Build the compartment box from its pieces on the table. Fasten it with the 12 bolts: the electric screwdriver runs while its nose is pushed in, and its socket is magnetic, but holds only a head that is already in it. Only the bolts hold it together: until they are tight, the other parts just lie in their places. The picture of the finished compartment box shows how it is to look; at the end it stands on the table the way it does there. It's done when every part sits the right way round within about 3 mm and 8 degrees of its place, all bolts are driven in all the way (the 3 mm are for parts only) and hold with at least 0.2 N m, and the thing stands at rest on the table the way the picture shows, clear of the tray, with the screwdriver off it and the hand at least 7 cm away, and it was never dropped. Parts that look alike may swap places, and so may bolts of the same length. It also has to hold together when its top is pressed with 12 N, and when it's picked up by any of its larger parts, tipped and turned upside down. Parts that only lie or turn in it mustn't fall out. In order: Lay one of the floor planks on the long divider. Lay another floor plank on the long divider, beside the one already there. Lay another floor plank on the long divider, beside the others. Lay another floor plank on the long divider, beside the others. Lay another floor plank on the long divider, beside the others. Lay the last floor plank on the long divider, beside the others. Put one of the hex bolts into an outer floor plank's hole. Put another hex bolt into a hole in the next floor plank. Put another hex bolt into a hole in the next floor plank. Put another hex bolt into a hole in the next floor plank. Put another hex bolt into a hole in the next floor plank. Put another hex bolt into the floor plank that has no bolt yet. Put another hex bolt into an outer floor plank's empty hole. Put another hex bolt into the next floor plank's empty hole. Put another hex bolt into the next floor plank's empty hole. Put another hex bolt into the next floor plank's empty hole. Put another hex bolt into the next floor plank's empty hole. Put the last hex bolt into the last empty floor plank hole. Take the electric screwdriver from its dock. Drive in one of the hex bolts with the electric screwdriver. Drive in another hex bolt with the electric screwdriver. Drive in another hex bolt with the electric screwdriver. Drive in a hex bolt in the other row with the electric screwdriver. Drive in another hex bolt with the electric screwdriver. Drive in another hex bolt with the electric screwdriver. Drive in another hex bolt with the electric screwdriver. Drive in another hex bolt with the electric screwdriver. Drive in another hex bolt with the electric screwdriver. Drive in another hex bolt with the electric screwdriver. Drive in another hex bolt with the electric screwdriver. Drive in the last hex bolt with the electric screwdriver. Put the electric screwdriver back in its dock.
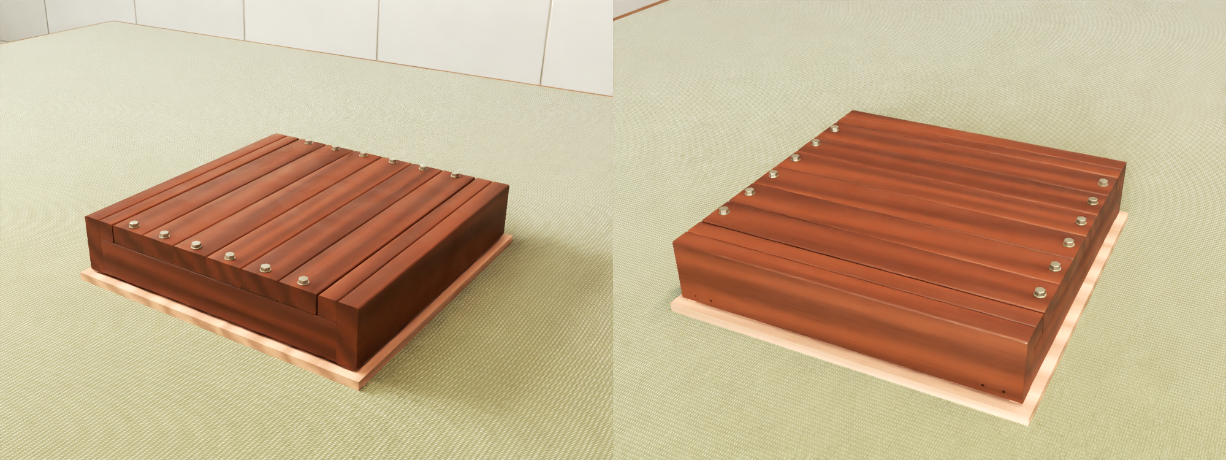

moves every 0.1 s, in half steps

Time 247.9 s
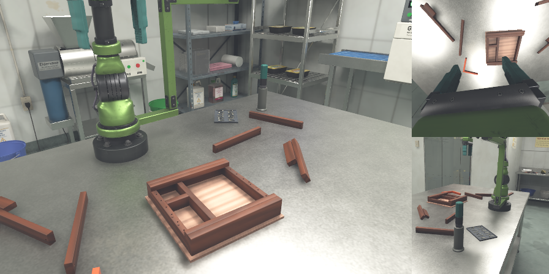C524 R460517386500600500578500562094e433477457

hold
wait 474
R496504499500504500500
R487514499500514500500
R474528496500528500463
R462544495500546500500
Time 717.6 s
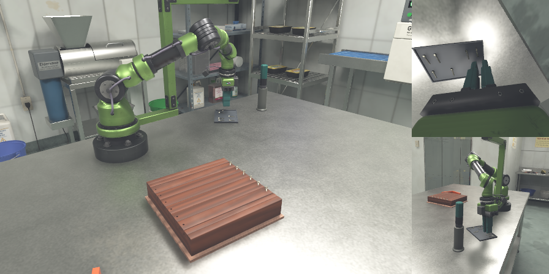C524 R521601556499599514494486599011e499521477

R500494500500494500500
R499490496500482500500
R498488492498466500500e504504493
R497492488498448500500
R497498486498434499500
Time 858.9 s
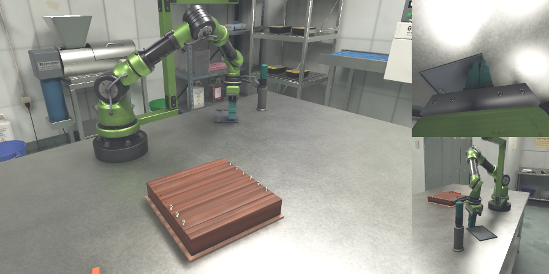C524 R525605524498599487486486402006e495513471

R499472453500528500500e486476456
R496476431500540500500
R494480413502550500500
R491482401502556500500
R490486396502558500500
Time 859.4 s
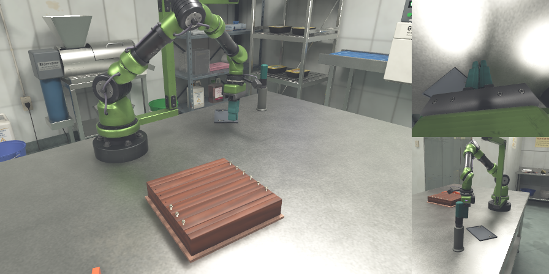C524 R523599503494599490447488416006e489504456

R486486395502560500500
R482486397502560500500
R478486398501560498500
R476488399501560498500
R474490399500560498500e435472458
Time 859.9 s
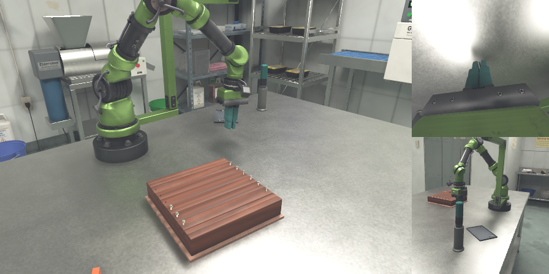C524 R518595476492600496410491457006e473495441

R469490401500560498500
R465492401500560498500
R461492402500560498500
R459492403500562498500
R457492403500562498500
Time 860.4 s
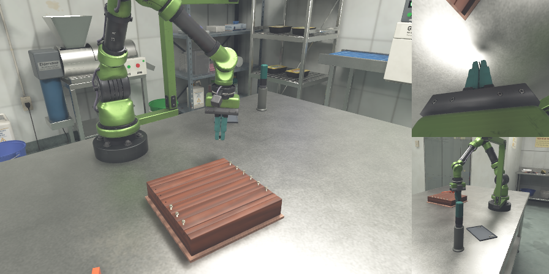C524 R508593450494600501401494512006e455487435

R453492404500562498500
R450492407500564498500
R448492409498566499500
R444494410498566499500
R442494411498566499500
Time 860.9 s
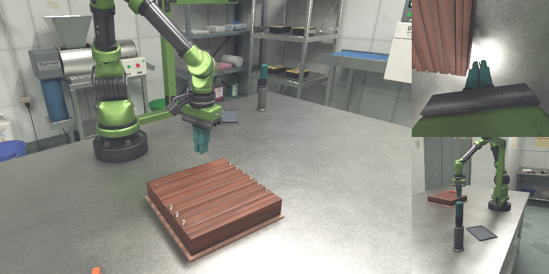C524 R494591425497600503425496566006e441482439

R439496414498566499500
R435498417496568499500
R435498423496566499500
R440498430496560499500
R452500443498548500500
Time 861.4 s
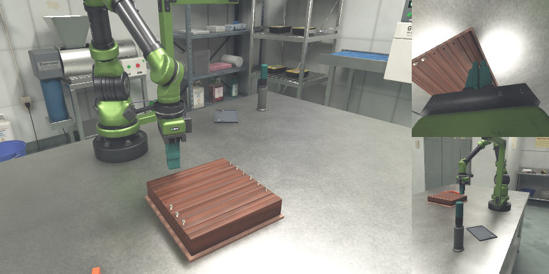C524 R478591405500600501475499597006e435481442

R466500461498534500500
R481500480498520500500
R492500492
hold
hold
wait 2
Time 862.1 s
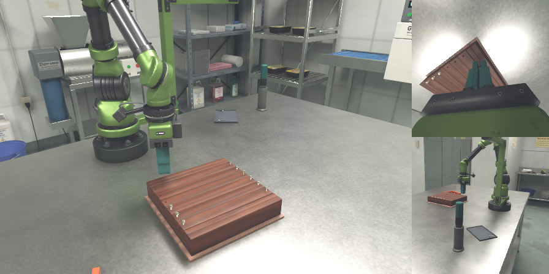C524 R474591401500600500487500599006e434481441

hold
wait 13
R500504500
R500510500
R500516500
R500518500
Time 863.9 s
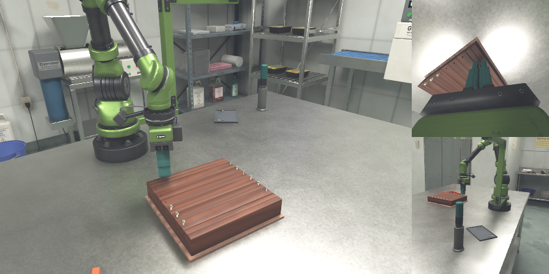C524 R474593401500600500487500599006e434481440

R500518500
R500516498
R500510498
R500504500500500500515
R500502500500500500505
hold
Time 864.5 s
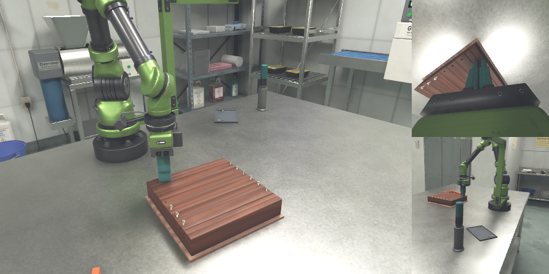C524 R474596400500600500487500599006e434482437

hold
hold
hold
hold
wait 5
R500498500499500504500
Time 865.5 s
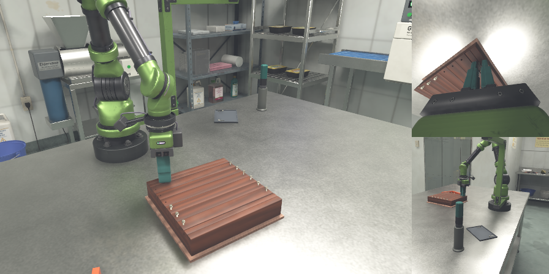C524 R474596400499600500487500599011e434482436

R500496500497500515500
R500496500497500530500
R500494500496502546500
R500494500493502559500
R500494500491502568500
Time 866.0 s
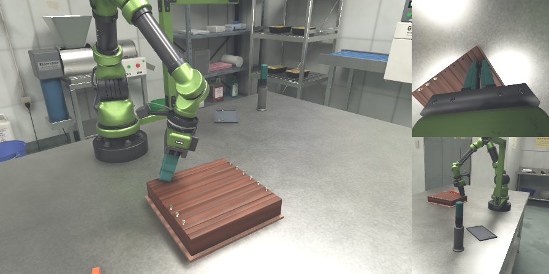C524 R474595400462593496488499599011e445486431

R500494500490502572500
R502494500490502572500
R504496501492502563500
R502498501495502550500e576560484
R500500502498500533500
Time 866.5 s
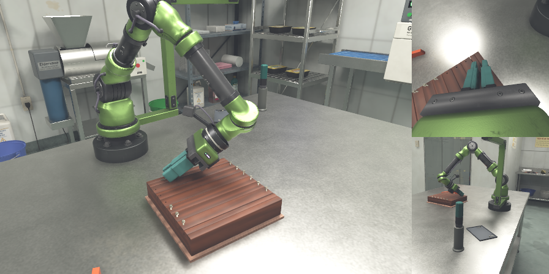C524 R475594400419558492490500599011e470502423

R500502500498500517500
R500502500499500506489
hold
hold
hold
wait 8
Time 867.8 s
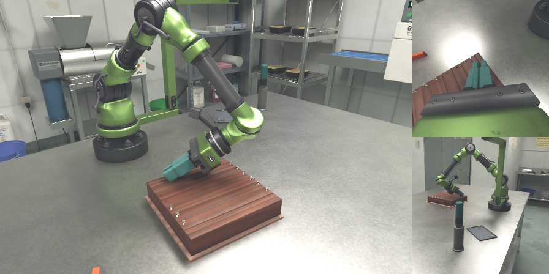C524 R475594400416554491490500599006e474505423

R498502500
R498496500
R498488499501500498500
R499480494502498491500
R499476488504494481500
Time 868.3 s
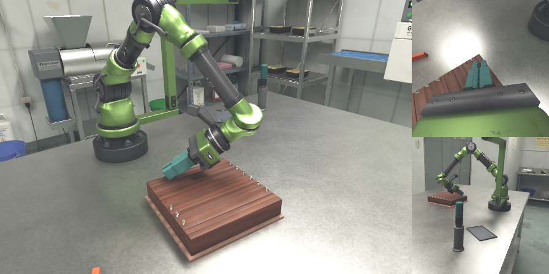C524 R475591400418556491489500599006e471503424

R499476478506490466500
R499478469511488450500
R500484463515484439500
R501490459517480430500
R503494458520480428500
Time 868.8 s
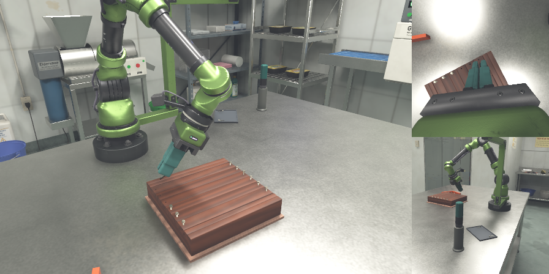C524 R475587392454588491475497597006e449488429

R503496458522480429500
R503496460525480431500
R503498460527480432500e418508474
R502500463528482436500
R501502469527484440500e434532448
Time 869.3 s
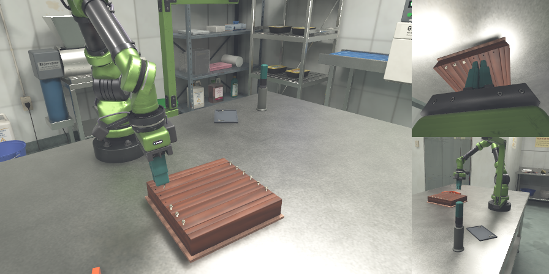C524 R476586381514598511456496590006e427487427

R500506475522486454500e457532455
R500510482515490468500e474528461
R498512492508494482500
R500512498504498493500e499508488
hold
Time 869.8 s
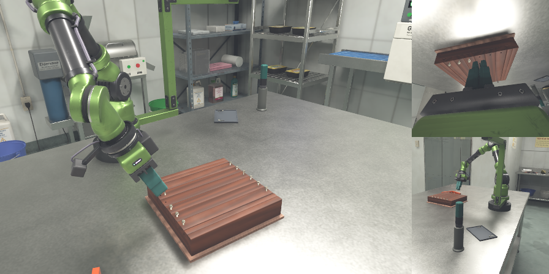C524 R475588377538589525449498586006e421493418

hold
hold
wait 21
R500502500
R500506500
R500510500502500501500
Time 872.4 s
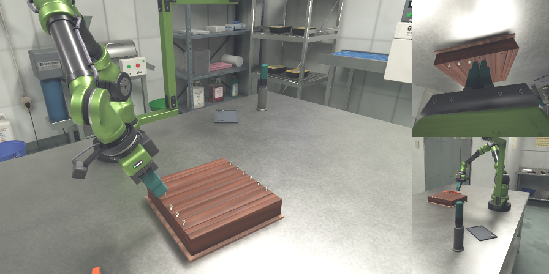C524 R476589378538589525449497586006e421493418

R498514500504500501500
R498516500504500501500
R500514500502500501500
R502508500
R500506498
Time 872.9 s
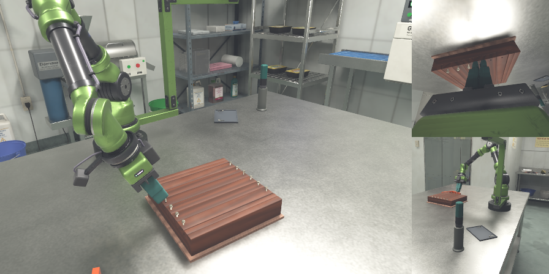C524 R475592378537589528449494586006e421495415

hold
R500504500
hold
hold
hold
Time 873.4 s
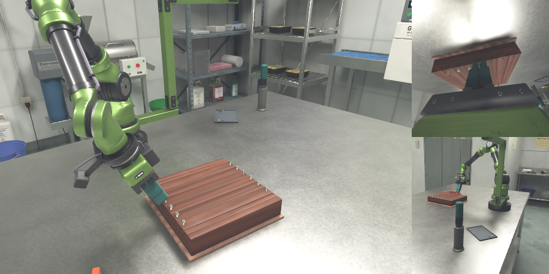C524 R475593378537589528449494586006e421496415

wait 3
R500502500
hold
R500504500
R500508500
R500510500
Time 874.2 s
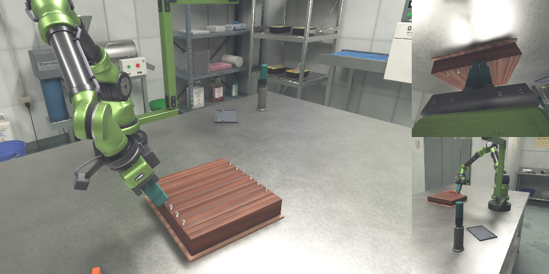C524 R475595378537589528449494586006e421496414

R500508500
R500506500
R500504500500500500514
R500502500500500500505
hold
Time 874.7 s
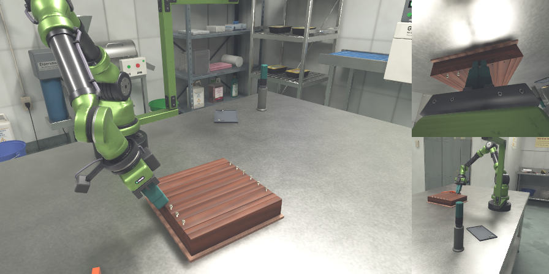C524 R475596378537589528449494586006e421497413

hold
hold
hold
hold
hold
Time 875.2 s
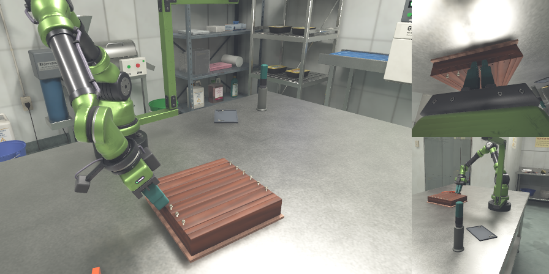C524 R475596378537589528449494586011e421497413

hold
hold
hold
hold
hold
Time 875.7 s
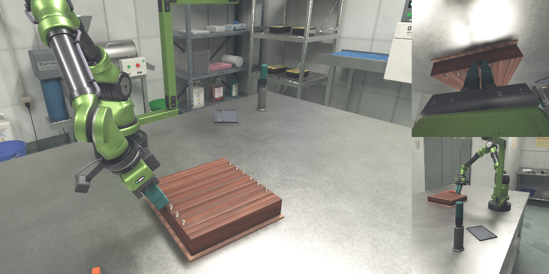C524 R475596378537589528449494586011e421497413

hold
hold
hold
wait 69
R500492502500498500500
R505482505500496500500
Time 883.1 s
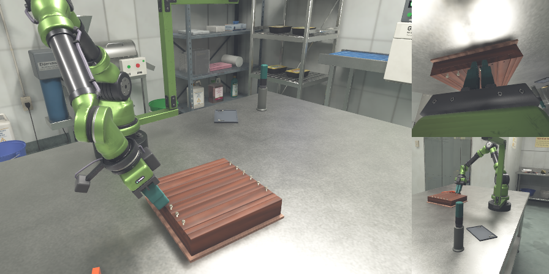C524 R475595378537589528448494585011e421497414

R517472512499490502500
R532466523499484502500
R549460536497474505500
R562458545497466505500
R570460554497460505500
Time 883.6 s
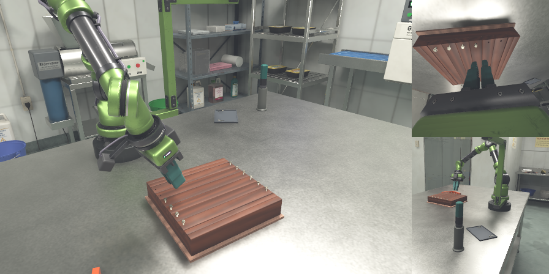C524 R485586385528590532433494574011e428493418

R573466557496458507500
R572470563496456507500
R569474568495456505500
R566480573495456503500
R563486578493456504500
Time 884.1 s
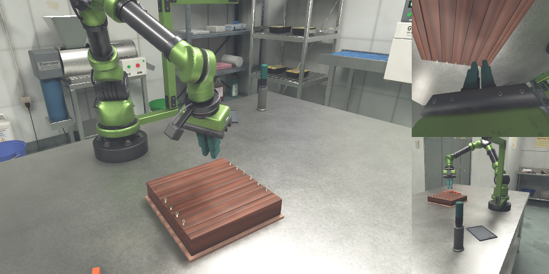C524 R504578402509593535410493543011e440492420

R560490581493456504500
R556490583493456504500
R549494587495456503500
R544496590494456501500
R540498591492456500500
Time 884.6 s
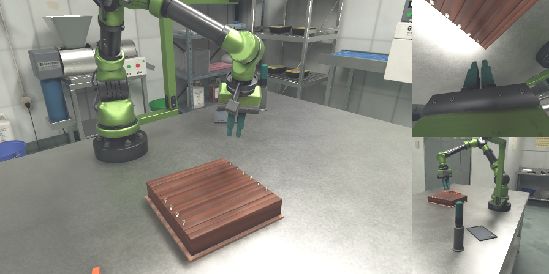C524 R518576425493595529400491504011e452492424

R538500594492454500500
R532502595492454500500
R526504595492456500500
R518506596494456499500
R515508599493456497500
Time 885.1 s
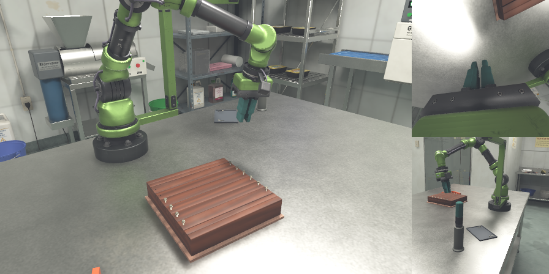C524 R526577450483597517408490463011e464493432

R511510600493456497500
R505512600493456497500
R498514599493456496500
R494518598493456496500
R488520599495456495500
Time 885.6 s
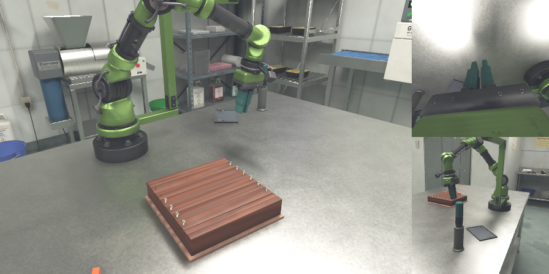C524 R527580477482598502430488430011e474494442

R484520598495456495500
R479524595494456493500
R475530594496458493500
R470534591496458493500
R467536588497460495500
